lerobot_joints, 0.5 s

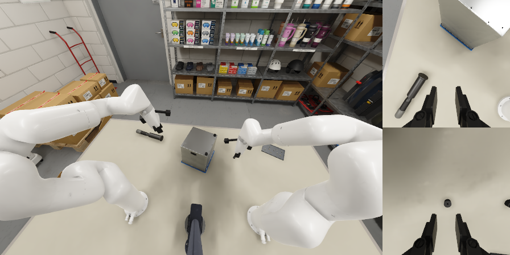R joints 42 -6 -29 151 -5 34 -57, 409 -248 837, 0 0 -100, 96 -28 0, 30. L joints -143 31 151 141 -2 59 -60, 416 260 1010, 8 -24 -97, -95 -32 0, 30. Camera -81 9 1568, 68 8 -73, 11 -99 0
{"right_j1.pos": 42.0, "right_j2.pos": -5.6, "right_j3.pos": -29.2, "right_j4.pos": 150.8, "right_j5.pos": -4.8, "right_j6.pos": 34.4, "right_j7.pos": -57.2, "right_grip.pos": 34, "left_j1.pos": -143.2, "left_j2.pos": 30.9, "left_j3.pos": 150.9, "left_j4.pos": 141.2, "left_j5.pos": -1.7, "left_j6.pos": 58.8, "left_j7.pos": -60.0, "left_grip.pos": 33}

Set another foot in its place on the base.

{"right_j1.pos": 42.2, "right_j2.pos": -4.1, "right_j3.pos": -29.3, "right_j4.pos": 151.3, "right_j5.pos": -3.7, "right_j6.pos": 32.2, "right_j7.pos": -58.1, "right_grip.pos": 34, "left_j1.pos": -143.2, "left_j2.pos": 30.9, "left_j3.pos": 150.9, "left_j4.pos": 141.2, "left_j5.pos": -1.6, "left_j6.pos": 58.9, "left_j7.pos": -60.0, "left_grip.pos": 33}
